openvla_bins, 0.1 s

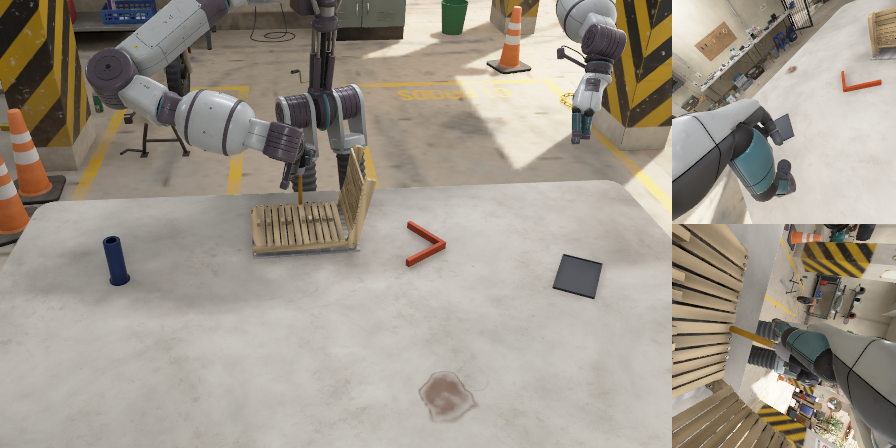R -42 -171 1768, 73 13 67, -63 -24 74, 0, tips 86 117 98, 31 57 100, 7 49 86. L 622 -219 1688, 0 84 54, 32 -51 80, 16, tips 24 -33 133, 26 -84 135, 9 -55 93. Base. Camera 966, 0 -84 -54

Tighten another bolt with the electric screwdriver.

128 128 128 128 128 128 0 128 128 128 128 128 128 128 128 128 128 128 128 128 128 128 34 128 128 128 128 128 128 128 128 128 128 128 128
